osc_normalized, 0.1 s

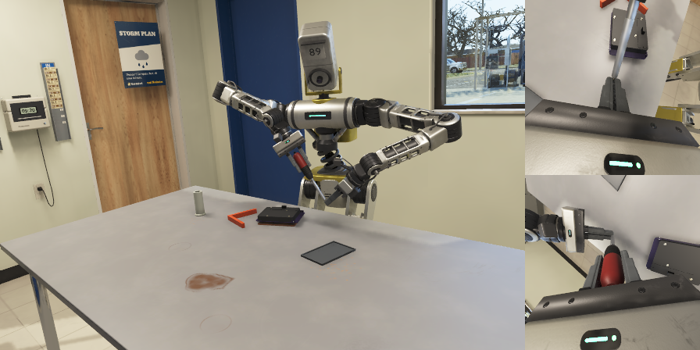R 361 51 232, -7 50 -86, 46 -75 -47, 30. L 349 136 106, 7 -74 -67, -100 -9 0, 2. Base. Camera 1635 713 549, -81 -54 -23, -53 84 -9

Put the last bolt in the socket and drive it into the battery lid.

[0.000, 0.000, 0.000, 0.000, 0.000, 0.000, 1.00, 0.000, 0.000, 0.000, 0.009, -0.011, 0.000, 0.71, 0.000, 0.000, 0.000]
